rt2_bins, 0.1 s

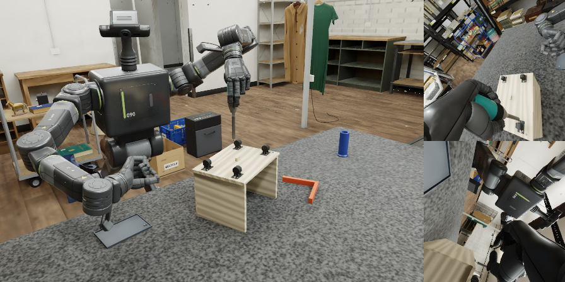R 506 -130 172, 9 98 -15, -99 11 8, 2, tips 17 35 107, 18 60 108, 6 44 74, -10 40 66, -21 39 59. L 504 159 339, 1 3 -100, -87 50 1, 27, tips 15 -20 124, 24 -63 125, 7 -63 125, -11 -43 56, -22 -42 51. Base. Camera 1324 -484 600, -78 52 -35, 57 82 -4

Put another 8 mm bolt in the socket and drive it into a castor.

0 128 128 128 128 128 128 251 128 128 128 128 128 128 128 128 128 128 128 128 128 128 128 128 128 123 128 128 128 222 128 128 128 128 128 128 128 128 128 128 128 128 128 128 128 128 128 128
